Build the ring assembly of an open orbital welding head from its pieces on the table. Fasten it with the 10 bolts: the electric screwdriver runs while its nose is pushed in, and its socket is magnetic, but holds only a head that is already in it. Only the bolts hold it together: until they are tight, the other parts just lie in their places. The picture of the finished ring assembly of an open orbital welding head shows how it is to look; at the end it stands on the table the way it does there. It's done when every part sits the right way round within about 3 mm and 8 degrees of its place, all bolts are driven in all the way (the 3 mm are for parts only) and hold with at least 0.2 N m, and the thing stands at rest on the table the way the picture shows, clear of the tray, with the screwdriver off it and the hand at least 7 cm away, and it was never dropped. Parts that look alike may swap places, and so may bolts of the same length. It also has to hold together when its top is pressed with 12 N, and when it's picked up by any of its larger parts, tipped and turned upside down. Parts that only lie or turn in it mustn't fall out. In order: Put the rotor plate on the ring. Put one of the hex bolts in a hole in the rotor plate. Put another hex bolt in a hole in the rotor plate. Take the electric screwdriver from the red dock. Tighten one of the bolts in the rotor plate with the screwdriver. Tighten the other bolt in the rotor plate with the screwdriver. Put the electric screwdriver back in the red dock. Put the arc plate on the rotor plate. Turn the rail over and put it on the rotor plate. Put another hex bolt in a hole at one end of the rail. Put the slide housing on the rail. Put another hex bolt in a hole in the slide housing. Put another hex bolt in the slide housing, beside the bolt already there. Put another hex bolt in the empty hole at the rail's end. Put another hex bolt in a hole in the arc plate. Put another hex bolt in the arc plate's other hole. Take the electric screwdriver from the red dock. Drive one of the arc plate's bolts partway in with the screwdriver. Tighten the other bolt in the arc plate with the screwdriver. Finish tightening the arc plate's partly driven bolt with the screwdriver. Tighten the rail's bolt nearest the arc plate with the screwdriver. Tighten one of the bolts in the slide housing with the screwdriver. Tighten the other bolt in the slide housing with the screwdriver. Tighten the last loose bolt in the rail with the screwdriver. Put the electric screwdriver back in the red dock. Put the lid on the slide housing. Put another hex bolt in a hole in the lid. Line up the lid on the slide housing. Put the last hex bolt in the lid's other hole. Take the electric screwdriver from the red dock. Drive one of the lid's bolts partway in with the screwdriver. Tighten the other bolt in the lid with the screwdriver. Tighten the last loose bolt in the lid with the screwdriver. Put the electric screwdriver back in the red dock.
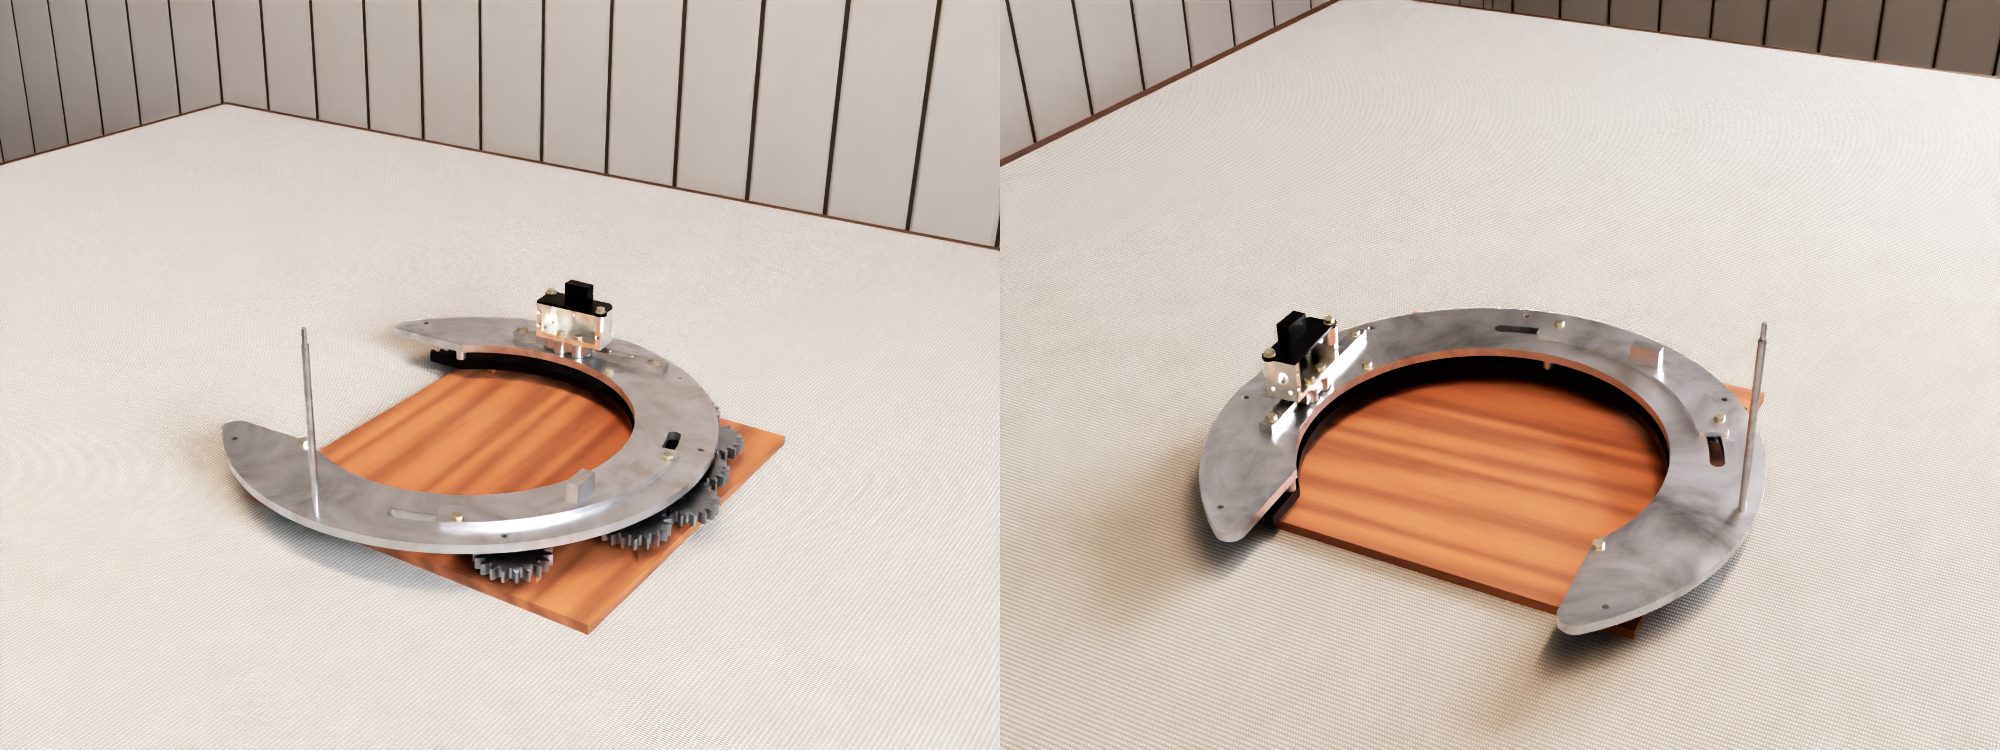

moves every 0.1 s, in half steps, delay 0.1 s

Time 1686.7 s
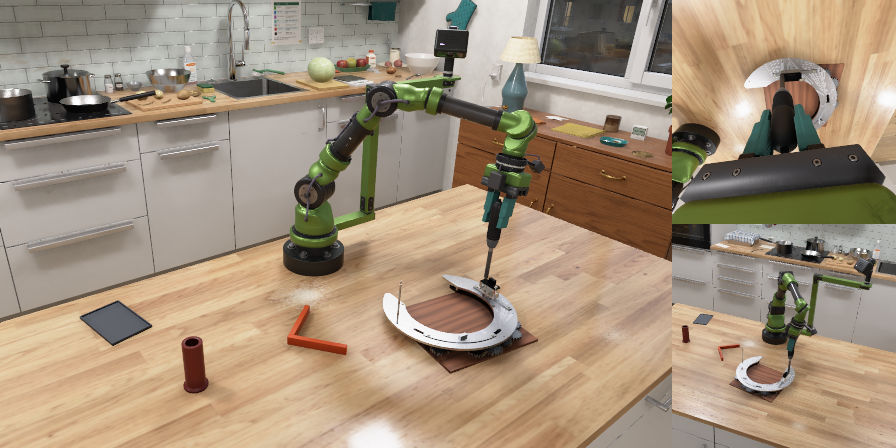C525 R595630541487599491561500421031e529566573

R500504500
R500500500
hold
R500502500
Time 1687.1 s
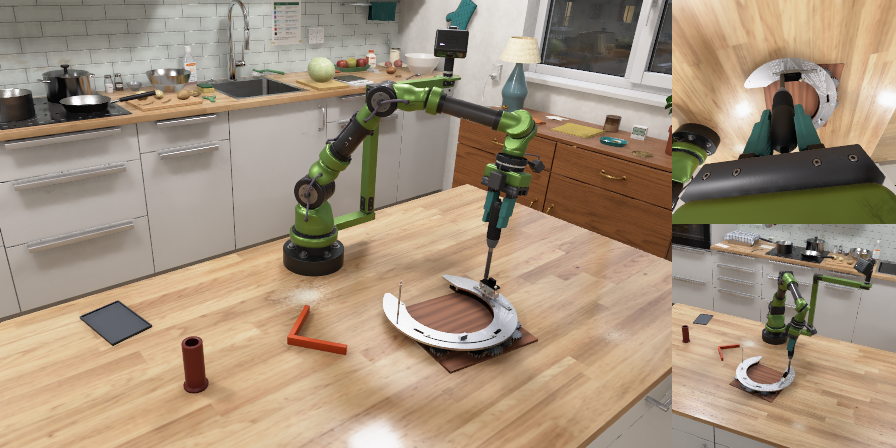C525 R595630541487599490561500421031e529566573

hold
R500502500
hold
hold
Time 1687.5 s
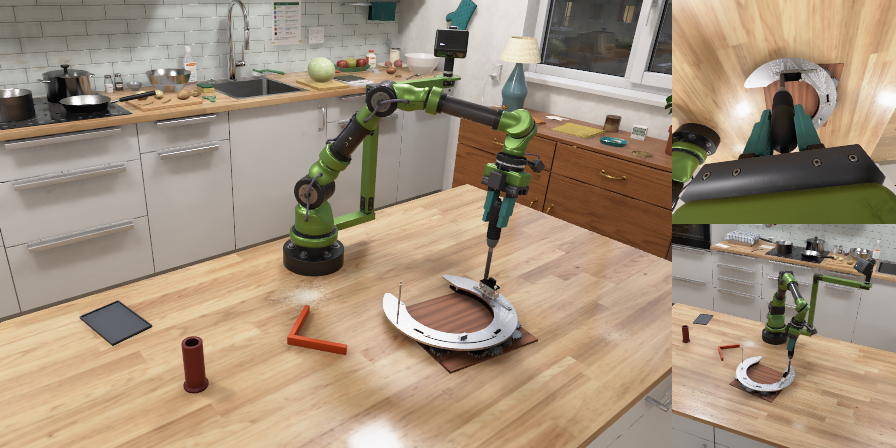C525 R595630541487599490561500421031e529566573

R500500500
R500498500
R500494500
R500490500
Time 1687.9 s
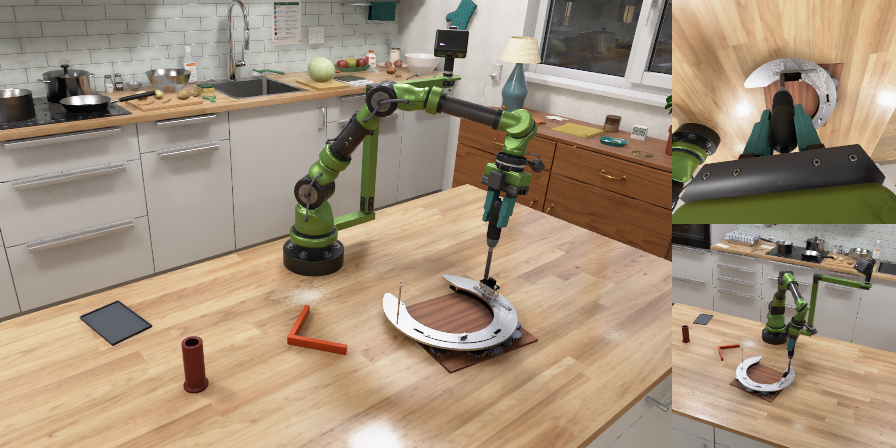C525 R595630541487599490561500421031e529566573

R500486500
R500488500
R500492500
hold
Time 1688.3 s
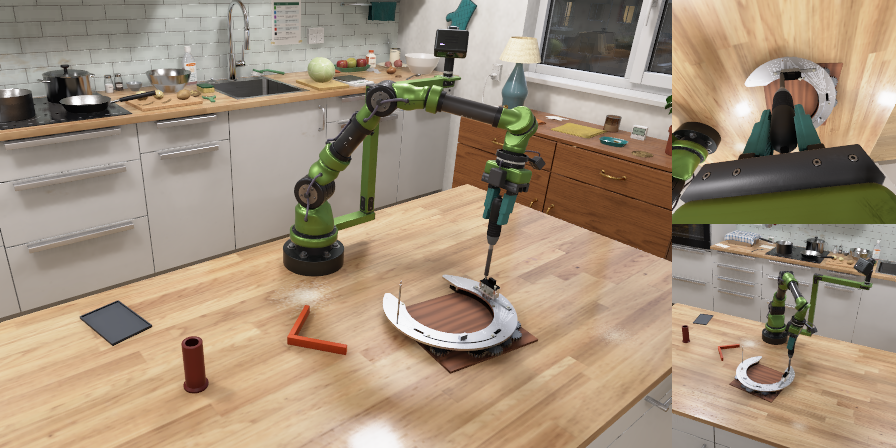C525 R595628541487599490561500421031e529566573

hold
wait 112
R500496500
R500492500
R500484500
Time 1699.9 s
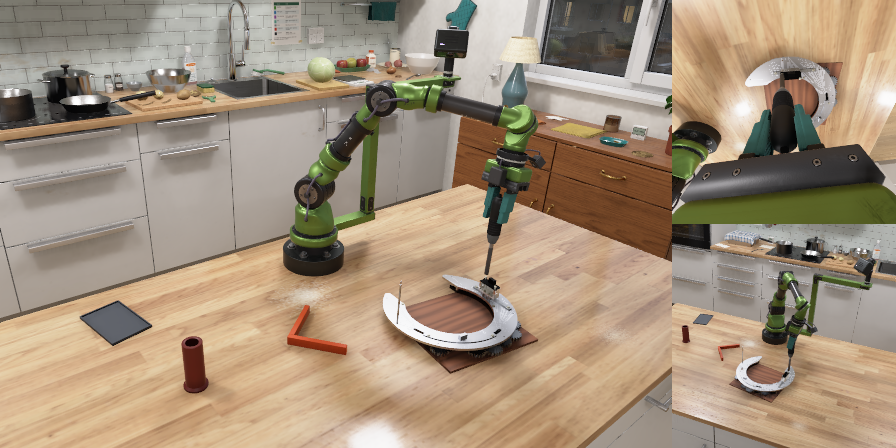C525 R595627541487599490561500421031e528566573

R500474500
R500466498
R503462488500502500500
R506466474500506500500
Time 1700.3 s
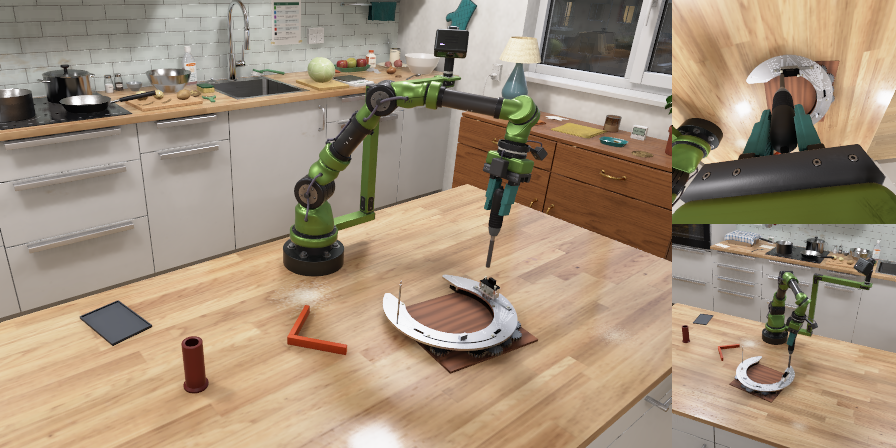C525 R595621541487599490561500421031e528566573

R509482457500510498500
R510502451500512498500
R509522463500510500500
R506532480
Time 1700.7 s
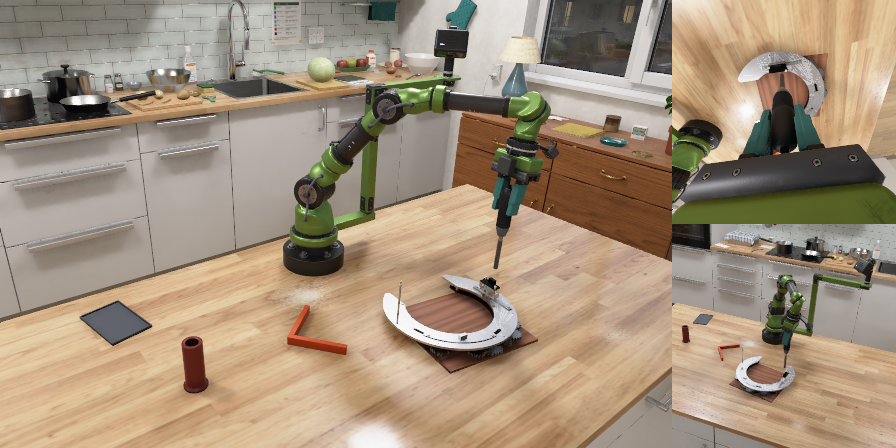C525 R596619532487599492555500416031e532570569

R503530492
R500524500
R500516502
R500510500
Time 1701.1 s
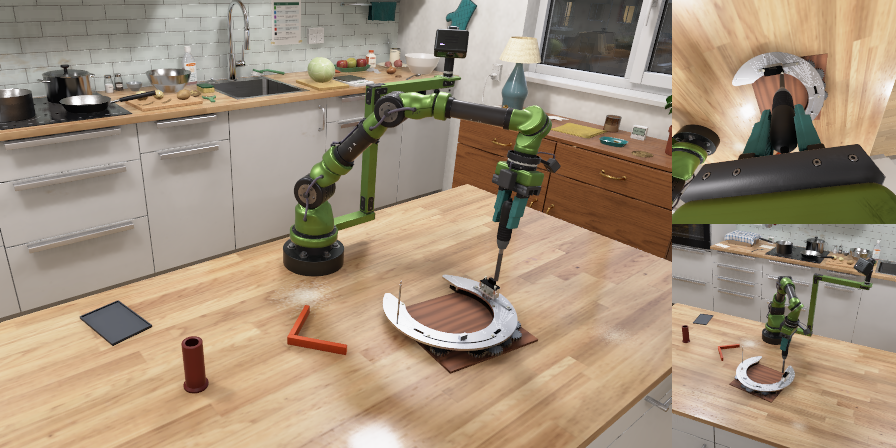C525 R597626530487599492554500416031e534571568

hold
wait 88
R500500500
R500504498
R500506498
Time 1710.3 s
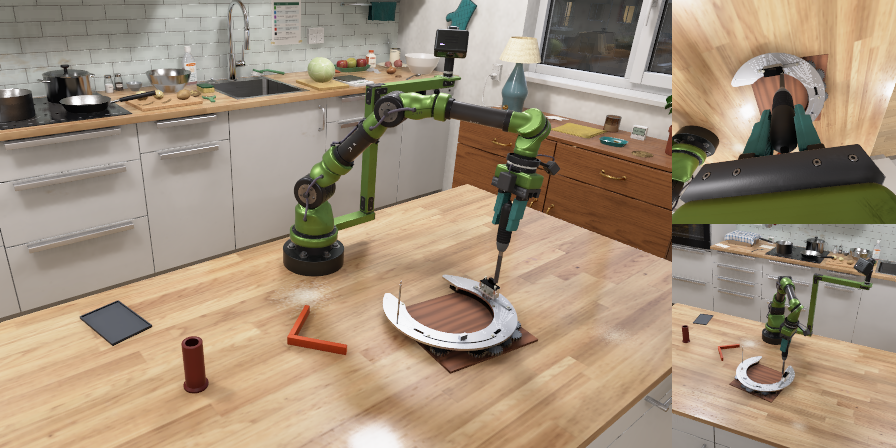C525 R597627530487599492554500416031e533571568

R500506500
R500506500
R500506500
R500504500
